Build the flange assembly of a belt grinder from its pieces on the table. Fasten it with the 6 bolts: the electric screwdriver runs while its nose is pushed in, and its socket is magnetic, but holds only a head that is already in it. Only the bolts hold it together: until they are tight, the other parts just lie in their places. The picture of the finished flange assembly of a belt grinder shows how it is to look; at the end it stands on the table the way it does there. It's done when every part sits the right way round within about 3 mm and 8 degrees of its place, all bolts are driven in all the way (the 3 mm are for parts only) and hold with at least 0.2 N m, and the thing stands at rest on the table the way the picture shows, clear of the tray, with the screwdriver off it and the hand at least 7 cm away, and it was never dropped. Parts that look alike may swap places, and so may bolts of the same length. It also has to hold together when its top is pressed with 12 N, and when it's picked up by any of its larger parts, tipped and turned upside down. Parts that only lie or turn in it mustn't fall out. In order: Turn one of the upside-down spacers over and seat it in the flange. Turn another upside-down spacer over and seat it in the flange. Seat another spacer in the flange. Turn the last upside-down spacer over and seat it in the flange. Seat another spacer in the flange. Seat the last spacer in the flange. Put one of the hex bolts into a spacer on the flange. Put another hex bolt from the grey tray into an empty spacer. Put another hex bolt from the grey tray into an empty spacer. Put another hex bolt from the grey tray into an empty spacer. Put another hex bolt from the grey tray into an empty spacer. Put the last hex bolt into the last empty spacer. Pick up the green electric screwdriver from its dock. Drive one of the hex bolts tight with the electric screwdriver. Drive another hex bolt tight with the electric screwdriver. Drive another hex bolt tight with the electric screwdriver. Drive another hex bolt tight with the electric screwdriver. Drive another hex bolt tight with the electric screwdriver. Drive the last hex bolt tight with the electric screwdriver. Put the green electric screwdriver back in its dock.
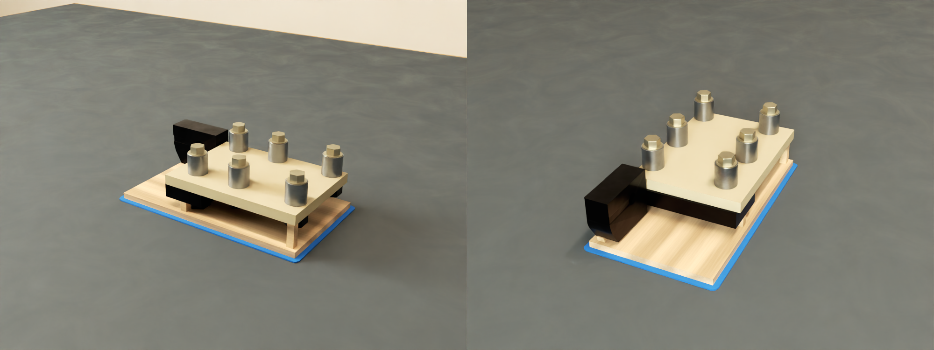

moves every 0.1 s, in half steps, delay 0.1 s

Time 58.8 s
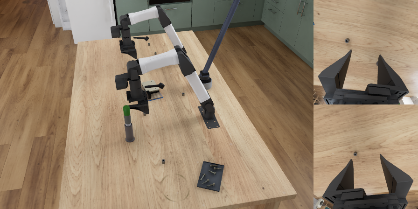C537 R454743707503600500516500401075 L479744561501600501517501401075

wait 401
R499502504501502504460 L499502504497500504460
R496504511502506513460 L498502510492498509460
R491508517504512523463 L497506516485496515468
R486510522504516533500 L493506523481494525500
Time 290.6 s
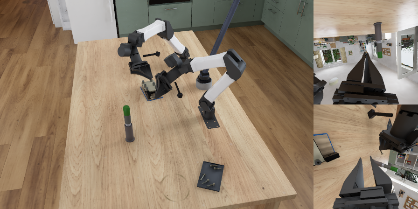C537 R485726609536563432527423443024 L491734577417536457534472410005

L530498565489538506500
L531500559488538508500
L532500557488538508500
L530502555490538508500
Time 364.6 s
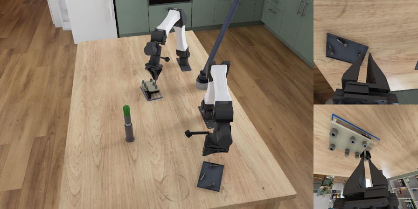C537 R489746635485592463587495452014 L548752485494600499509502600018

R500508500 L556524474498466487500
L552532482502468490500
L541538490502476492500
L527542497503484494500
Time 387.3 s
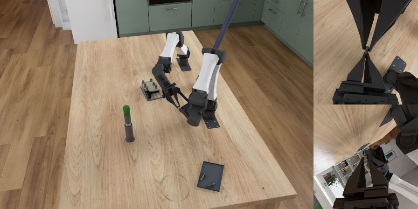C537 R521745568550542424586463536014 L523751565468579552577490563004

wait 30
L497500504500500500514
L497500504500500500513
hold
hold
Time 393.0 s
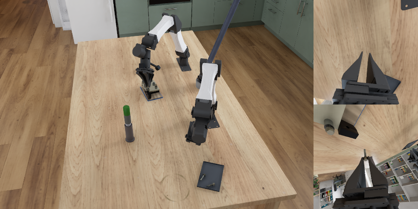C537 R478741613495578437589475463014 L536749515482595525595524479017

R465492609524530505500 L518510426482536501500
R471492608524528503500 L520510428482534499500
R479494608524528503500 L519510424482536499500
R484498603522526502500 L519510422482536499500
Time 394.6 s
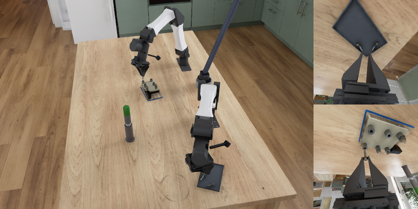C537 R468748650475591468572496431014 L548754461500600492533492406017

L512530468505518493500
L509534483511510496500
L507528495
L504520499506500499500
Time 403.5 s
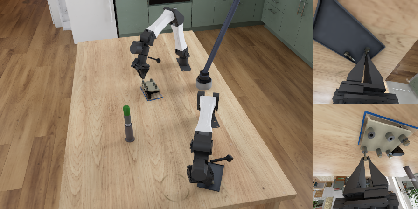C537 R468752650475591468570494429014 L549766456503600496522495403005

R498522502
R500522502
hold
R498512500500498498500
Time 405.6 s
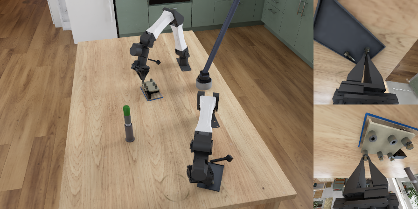C537 R468755650475591467571494429014 L549766456503600496522495403005

hold
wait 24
R498506500500500498514 L496494501
R498506500500500498509 L496478501502500500500
L488460508504496503500
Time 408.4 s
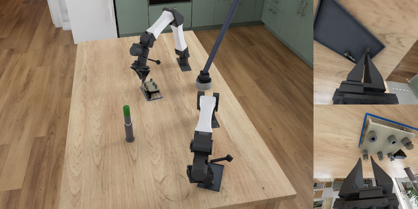C537 R468755650475591468571494429028 L549766456503600497522496403005

L470444527503490507500
R498496500500498500500 L452446550506482511500
R499468494500496502500 L440454570509476514500
R500448480497494507500 L434460579511472516500
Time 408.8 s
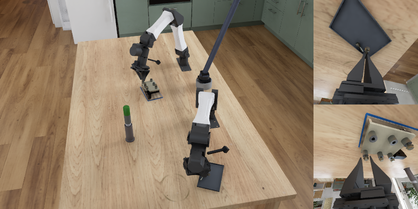C537 R468754649475591468571495430023 L541756464497600501533502406005

R492454456491488513500 L430466586511470516500
R493472433490480518500 L430468586511468514500
R493484419488476522500 L432470591514468513500
R497492412487474524500 L435472593516468511500
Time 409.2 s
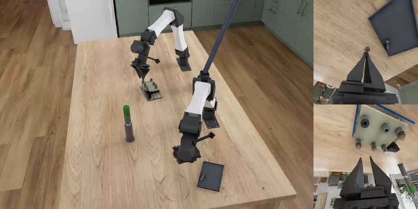C537 R467748641471588461577498437023 L530752479488599508549513414005

R503504413487474524500 L440476598518470512500
R509508412487474524500 L444476599520470510500
R517506412487474524500 L450476600521470508500
R523506413487474524500 L454474601523468507500
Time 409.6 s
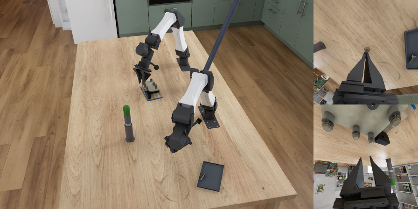C537 R468747624465578447587505450023 L519749497479596519564528428005

R529506414485474524500 L458474602523470507500
R535504415485474524500 L462476601524470505500
R541500416485474524500 L466478603524470503500
R545496417485474524500 L472478603526472501500
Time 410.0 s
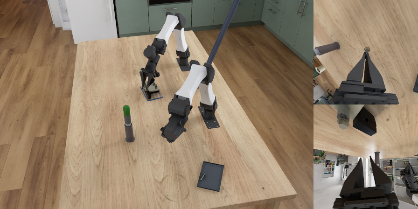C537 R475745605464563431593516467023 L511745519472591530578540452005

R549494418483476523500 L477478599527474499500
R554494419481476523500 L479480596527474497500
R562492420481476525500 L481482596525476497500
R568490424481476525500 L484486595523478496500
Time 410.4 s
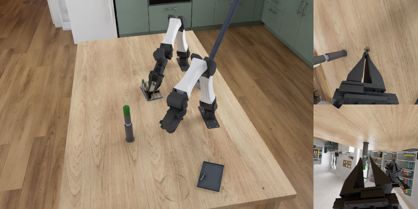C537 R484741591467549419594526478023 L507742536468586540585545471005

R573488429479478522500 L489490589519482498500
R576486433480480521500 L493494578517486497500
R578482436478480520500 L498498561510490500500
R573480437478482520500 L500502543506494501500
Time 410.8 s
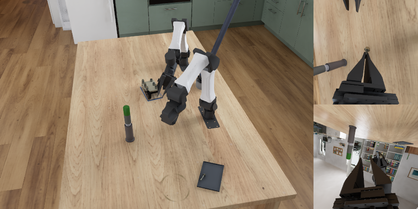C537 R500735575475529408592538487023 L506740553466581547588545487005

R567484440479484516500 L499502526
R551490445483488513500 L499500516
R524498452488492510500 L498498510
R503502462
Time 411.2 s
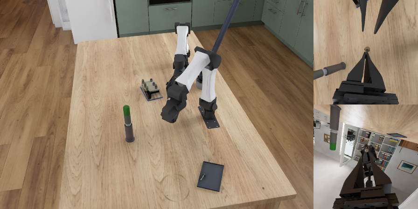C537 R509733567481518404589544491023 L506741556465581547589545488005

R497506475495498503500
R497504483
hold
R495502493
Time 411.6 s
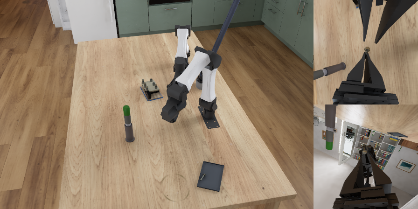C537 R509734563482516403589545490023 L506741556465581547589545488005

hold
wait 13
R494508489
R489516482
R486522477502500500500
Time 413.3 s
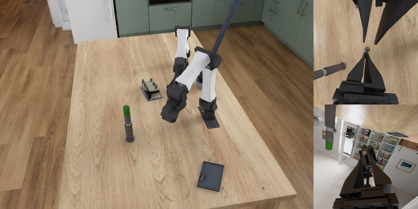C537 R509735562482516403589545490023 L506741556465581547589545488005

R486522479
R489516484502500500500
R494514491
R495510493
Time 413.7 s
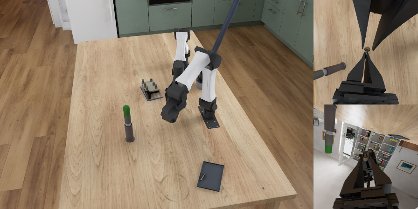C537 R507737559481516403589545490023 L506741556465581547589545488005

R497510495502498500486
hold
hold
hold
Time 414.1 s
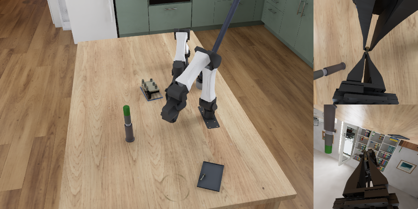C537 R507737559481516403589545491014 L506741556465581547589545488005

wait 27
L497496506500500502514
L497496506500500502513
hold
hold
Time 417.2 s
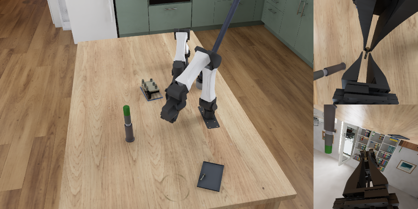C537 R507737559481516403589545491014 L506741556465581547589545488018

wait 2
L502494492
L505486473500498500500
L508482449496500497500
L509486424490502498500
R497504506504500499500 L511496412484506499500
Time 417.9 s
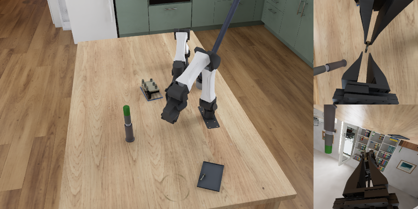C537 R507737559481516403589545491014 L507739550466582546589544488018

R495492527505504497500 L514504405480508498500
R487484548510506492500 L515512399476510497500
R471484564517508487500 L519518394474510495500
R455486567520512483500 L521522392473510495500
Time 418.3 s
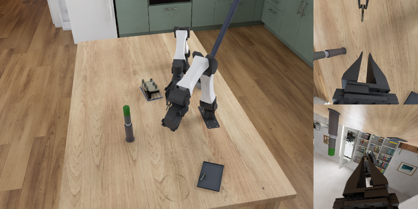C537 R505739565480523405590542491014 L509740531468588535588542476018

R446494569522516480500 L525524391473510493500
R447502573523516478500 L530526390473512491500
R450508578525516478500 L536526389475512491500
R457508583525518478500 L539526392476510489500
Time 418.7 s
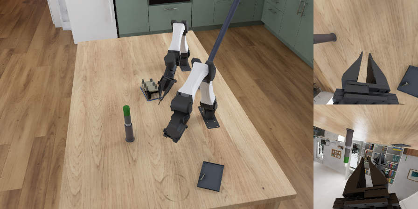C537 R495739577475540412594532488014 L514744511474594521587532463018

R460506590525520476500 L545526393476510489500
R466502593523520476500 L548526397476510487500
R471500596523520476500 L554524398478510486500
R479500598523520476500 L558524399481510484500
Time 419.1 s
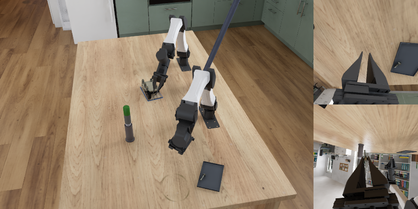C537 R487742594471558424596521480014 L522748491482598507586519453018

R485498599521520476500 L561524404481510484500
R489496600521522476500 L564524413483508482500
R492494602521522476500 L565524419487508483500
R497492601521522476500 L561528428491508484500
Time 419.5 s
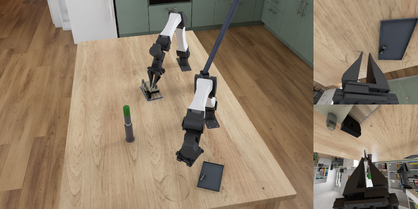C537 R483743612472574438594510469014 L533752474493600495584503446018

R503490600519524475500 L558532442497506483500
R508490595519524477500 L546536460503504486500
R511490590516522479500 L529536477508502491500
R515496582514520478500 L516532493509502496500
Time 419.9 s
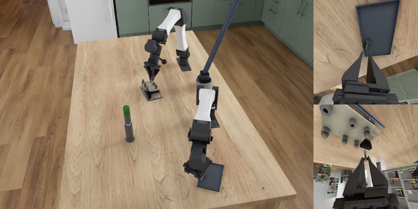C537 R483742631476585454589501455014 L542757463501600492582494443018

R516504576514518480500 L507524497509500498500
R515512558509514485500 L504516501
R510520532503510493500 L504510499
R504522513 L506508501502500498500
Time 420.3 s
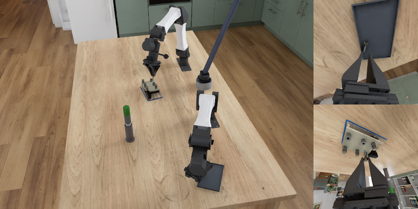C537 R486744643481591463584496446014 L543760463502600496582496443018

R499518504500502500500
R500512502
hold
hold
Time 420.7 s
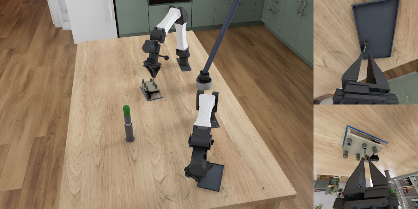C537 R486747644481591464584496445014 L543760463502600496582496443018

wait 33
R498502500 L504510501
R498504500 L504514501500500498500
R500508500 L504518499498500500500
R500510500 L508522502
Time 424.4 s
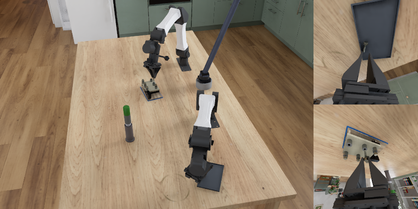C537 R486748644481591464584496445014 L543761463503600496582495443018

R498510502 L506514499
R498508500 L507508495498500500500
R500508500 L510506492498500500500
R498508500 L512508490
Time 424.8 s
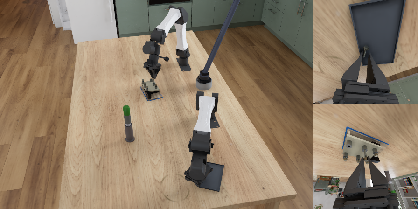C537 R486749644481591464584496445014 L544766463503600497582496443018

R498510500498500500500 L514510489
L514516491498500498500
R500508502500500500500 L514520491
L514522491
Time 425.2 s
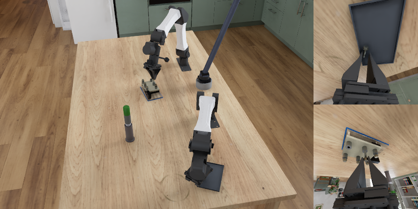C537 R486750644481591463584495445014 L544766463502600498582497443018

L514522491498500498482
hold
hold
hold
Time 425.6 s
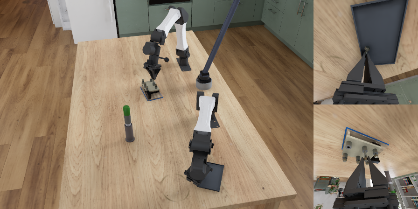C537 R486750644481591463584495445014 L543766464501600499582499442005

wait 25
R500506502
R500512502
R500520502502500498500
R500524502
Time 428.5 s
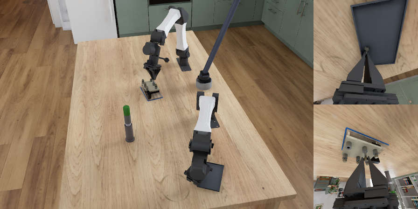C537 R486751644481591463584495445014 L543766464501600499582499442005

R498524502
R500524502
R500520502
R500516502
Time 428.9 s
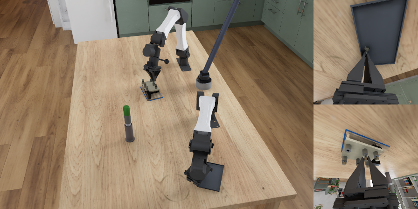C537 R486754644481591463584495445014 L543766464501600499582498442005

hold
hold
hold
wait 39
R500508502500500498514 L514510491499500496500
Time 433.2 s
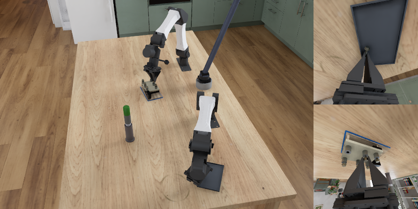C537 R486754644481591463584495445014 L543766464501600498582498442005

R500508502500500498509 L500484498500500498500
L484458511504498503500
L470444531506492509500
R500498498500498500500 L456448557511486514500
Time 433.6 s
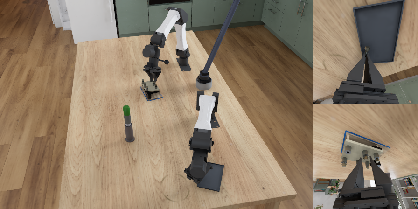C537 R486754644481591463584495445023 L542760465499600500583501444005

R504468491498496502500 L444454577515482517500
R503448472493492505500 L442458587517478518500
R497448440486484509500 L443462593519476518500
R494464413479478512500 L449468596521476518500
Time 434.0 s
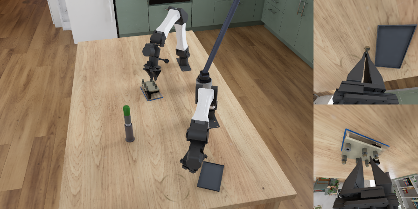C537 R486751642482591463585495447023 L533755478490599510588514454005

R498478396477474514500 L452474601521476516500
R503488389477474516500 L456478603524474515500
R510490386474472517500 L457478604526474513500
R514490385474472517500 L462478603526476513500
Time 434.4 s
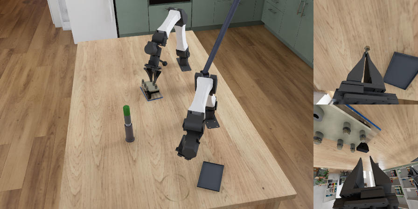C537 R486745625480583447592497461023 L524751497477595523592529472005

R518486385472472517500 L466478603526476511500
R522484384472470517500 L468478604526476511500
R530482386472470517500 L470480602527476509500
R538482387472472517500 L475482599525478507500
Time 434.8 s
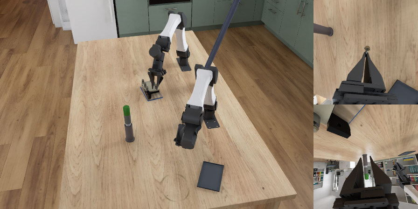C537 R489743604483570430597502478023 L518747517466587536592539494005

R546480391470472517500 L479484598526480505500
R549478395470472517500 L480488592524482505500
R554478400470472517500 L484490584520486504500
R557478405472474517500 L486494573513490505500
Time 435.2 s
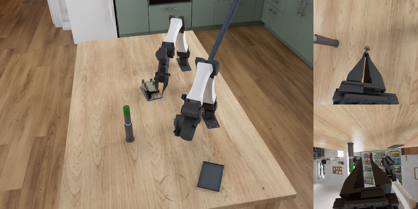C537 R497739584489554416599511494023 L514745535458579545590540514005

R560478412472476517500 L487496555507492503500
R557482415473476515500 L488498539
R554490421475478513500 L491498525502498502500
R546500430480482510500 L495500515
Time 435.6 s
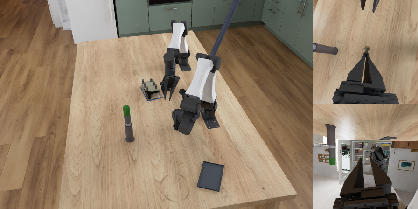C537 R508735568498537407597521507023 L512745546455575548589540521005

R531510445
R516514458493494503500
R507512473
R503510482
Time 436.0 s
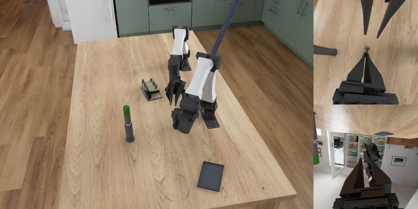C537 R513735557504529404596526512023 L512745548455575548589540521005

hold
R502504492498500502500
hold
hold
